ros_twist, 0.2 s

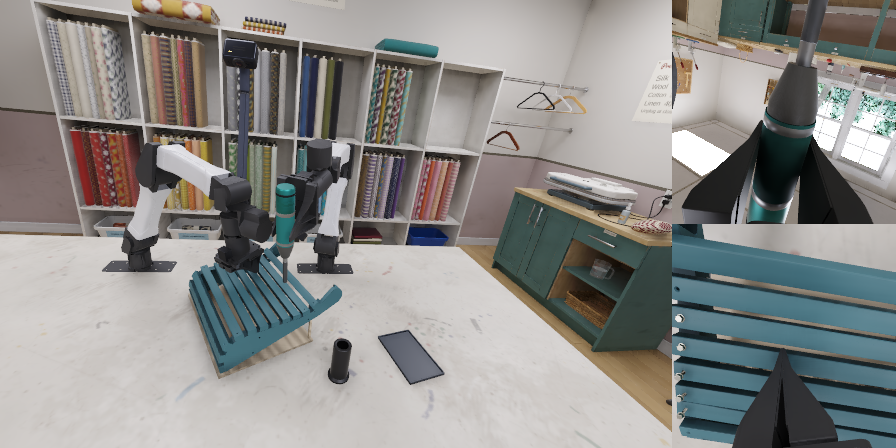R 244 76 106, -12 11 -99, 69 72 0, 0. L 423 143 296, 85 -48 -22, 49 87 -3, 37. Camera 990 135 556, -91 18 -37, 15 98 11

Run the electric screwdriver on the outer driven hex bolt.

right_twist: {linear: {x: 0.000, y: 0.000, z: 0.000}, angular: {x: 0.00, y: 0.00, z: 0.00}}
right_gripper: {position: 0.000}
left_twist: {linear: {x: 0.000, y: 0.000, z: 0.000}, angular: {x: 0.00, y: 0.00, z: 0.00}}
left_gripper: {position: 0.027}
